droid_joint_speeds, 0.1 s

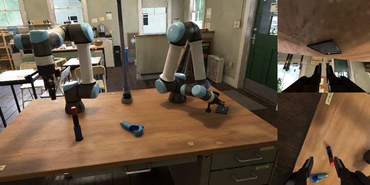R joints -13 -2 95 92 90 53, 553 -398 330, 1 0 -100, -91 -41 -1, 54. L joints -27 19 147 173 147 -97, 342 640 69, -31 78 -54, -92 -39 -4, 12. Camera 1472 -83 659, -92 12 -37, 14 99 -4

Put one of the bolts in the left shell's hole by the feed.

[0.00, 0.00, 0.00, 0.00, 0.00, 0.00, 0.37, -0.10, 0.36, 0.05, 0.59, 0.06, -0.30, 0.86]
